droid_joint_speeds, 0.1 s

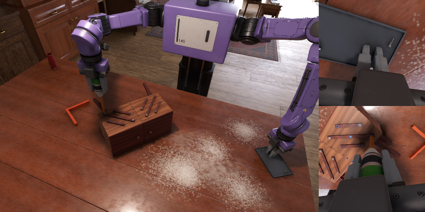R joints 89 40 108 77 -45 -135 71, 588 -248 299, 0 -1 -100, 26 -97 1, 37. L joints 132 47 -14 102 -37 -27 -48, 390 484 15, 1 -2 -100, -77 -64 0, 10. Torso joints 759. Base. Camera 1066 182 785, -68 -25 -69, -38 93 3

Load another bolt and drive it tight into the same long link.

[-0.01, 0.02, 0.00, 0.02, -0.01, 0.01, -0.01, 0.71, 0.00, 0.00, 0.00, 0.00, 0.00, 0.00, 0.00, 0.89, 0.000, 0.000, 0.000, 0.00]
